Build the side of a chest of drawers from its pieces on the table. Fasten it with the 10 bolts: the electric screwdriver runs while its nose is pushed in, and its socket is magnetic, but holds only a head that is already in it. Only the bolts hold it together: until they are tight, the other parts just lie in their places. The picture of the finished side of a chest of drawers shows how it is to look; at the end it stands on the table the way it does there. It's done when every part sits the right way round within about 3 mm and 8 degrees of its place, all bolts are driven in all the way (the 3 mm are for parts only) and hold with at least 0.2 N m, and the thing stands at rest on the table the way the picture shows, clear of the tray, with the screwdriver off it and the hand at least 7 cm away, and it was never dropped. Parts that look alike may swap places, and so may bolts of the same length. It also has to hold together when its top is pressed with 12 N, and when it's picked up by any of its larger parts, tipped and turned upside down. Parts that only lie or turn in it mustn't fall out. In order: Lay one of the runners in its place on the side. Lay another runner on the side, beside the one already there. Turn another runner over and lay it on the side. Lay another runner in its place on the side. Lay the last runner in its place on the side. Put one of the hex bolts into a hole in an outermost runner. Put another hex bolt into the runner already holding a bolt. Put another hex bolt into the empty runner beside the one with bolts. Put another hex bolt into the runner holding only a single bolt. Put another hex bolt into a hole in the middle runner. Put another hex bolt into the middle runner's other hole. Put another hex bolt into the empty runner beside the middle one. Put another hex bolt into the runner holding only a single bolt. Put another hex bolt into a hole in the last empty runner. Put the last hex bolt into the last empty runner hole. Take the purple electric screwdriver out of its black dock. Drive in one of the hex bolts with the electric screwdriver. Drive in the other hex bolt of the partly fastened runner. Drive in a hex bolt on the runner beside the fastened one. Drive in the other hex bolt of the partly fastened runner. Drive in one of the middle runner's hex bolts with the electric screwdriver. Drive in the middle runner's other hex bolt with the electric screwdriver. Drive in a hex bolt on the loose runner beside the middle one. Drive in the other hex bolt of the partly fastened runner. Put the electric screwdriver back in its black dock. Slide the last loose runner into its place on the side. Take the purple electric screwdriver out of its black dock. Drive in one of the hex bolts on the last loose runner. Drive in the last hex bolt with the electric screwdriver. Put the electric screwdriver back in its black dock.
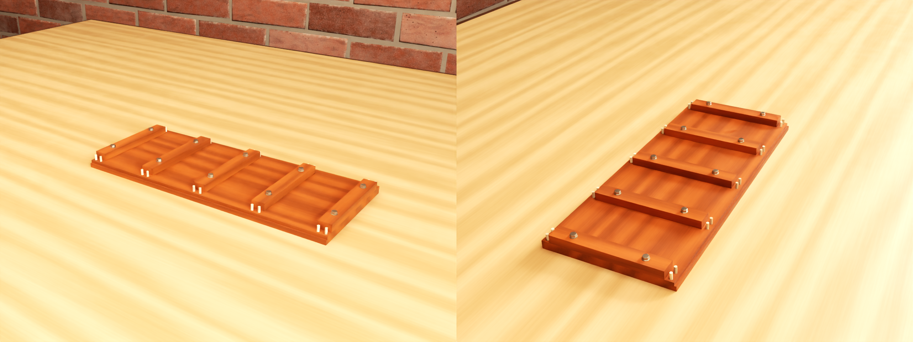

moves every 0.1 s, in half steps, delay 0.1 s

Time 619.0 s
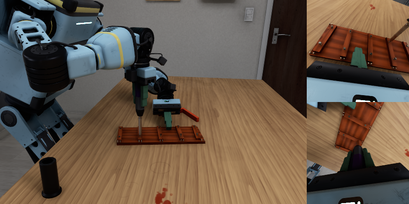C519 R490572457500600500565500424030e439530401 L517603474506550413400501493000e476563587

hold
hold
R502510498
hold
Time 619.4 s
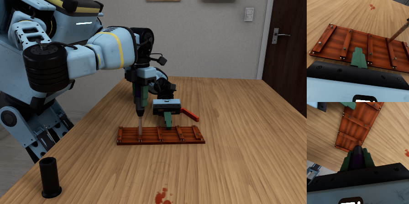C519 R491573457501600499565499424030e439530401 L517603474506550413400501493000e476563587

hold
R502510502
hold
hold
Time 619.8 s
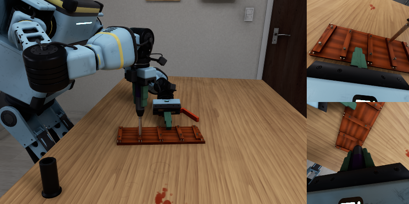C519 R491573457501600500565499424030e438530401 L517603474506550413400501493000e476563587

R500512500
hold
R506510501
hold
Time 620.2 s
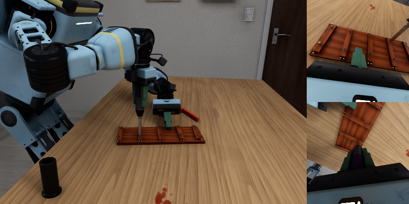C519 R491573457501600500565500424030e439530401 L517603474506550413400501493000e476563587

hold
R500510500
hold
hold
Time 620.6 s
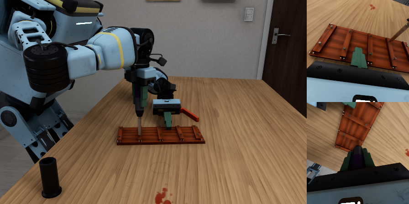C519 R491573457500600500566500424030e439530401 L517603474506550413400501493000e476563587

hold
R500512498
hold
hold
